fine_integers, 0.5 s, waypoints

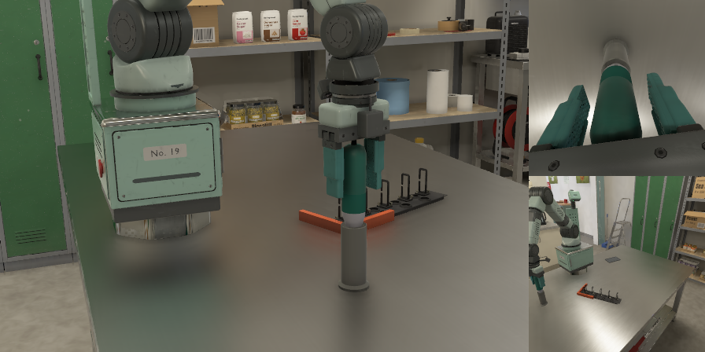R 224 -417 162, 1 0 -100, 97 25 1, 62. Camera -203 -1332 449, 29 92 -26, 95 -31 -3
22404,-41688,16250,19188,24860,105,6178

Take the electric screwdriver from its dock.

22370,-41692,16232,19175,24853,104,1939
